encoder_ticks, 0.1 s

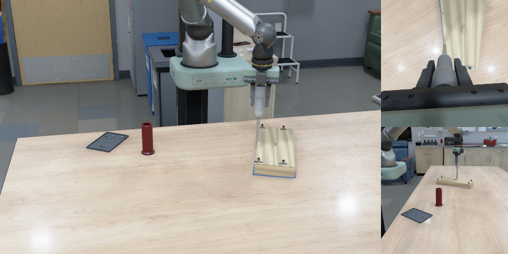R joints 28 52 58 94 -48 63 -115, 586 89 208, -1 -1 -100, 35 93 -1, 35. Torso joints 564. Base. Camera 2040 -420 771, -90 17 -39, 19 98 0
2370,2636,2708,3119,1497,2766,736,35,564,0,0,2048

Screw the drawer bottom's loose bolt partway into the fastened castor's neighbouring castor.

2370,2636,2709,3117,1498,2767,735,25,564,0,0,2048
